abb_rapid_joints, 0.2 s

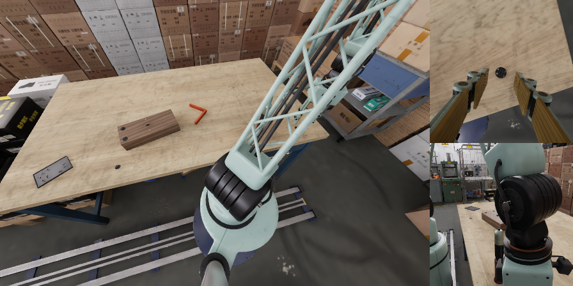R joints 106 31 125 5 23 -37, -125 -596 67, 3 -3 -100, -96 -28 -2, 52. Torso joints 9. Base. Camera 16 148 668, 29 -49 -82, -86 -51 0
MoveAbsJ [105.7,30.7,124.6,5.5,23.4,-37.0], vmax, fine, tool0;
g_MoveTo 52.2;
Set_torso [9.4];
Set_base [0.0,0.0,0.0];

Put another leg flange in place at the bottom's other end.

MoveAbsJ [105.1,30.9,124.7,2.2,23.1,-32.1], vmax, fine, tool0;
Set_base [0.1,0.0,0.0];
